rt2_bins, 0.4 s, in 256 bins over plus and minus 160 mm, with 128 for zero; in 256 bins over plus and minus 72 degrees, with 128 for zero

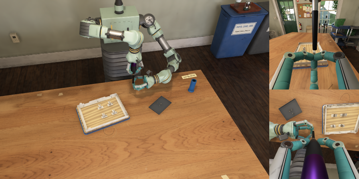R 504 13 292, 1 -3 -100, -35 -94 3, 24, tips 0 -22 144, 17 8 144, -17 8 144. L 506 11 155, 14 -99 -6, -85 -15 50, 0, tips 0 8 131, 7 -4 131, -7 -4 130. Base. Camera 1464 -190 1165, -67 15 -73, 20 98 2

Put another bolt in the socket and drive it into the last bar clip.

0 128 129 127 128 128 126 239 128 128 128 128 127 128 128 128 128 128 128 128 128 128 128 255 128 128 128 128 128 128 128 128 128 128 128 128
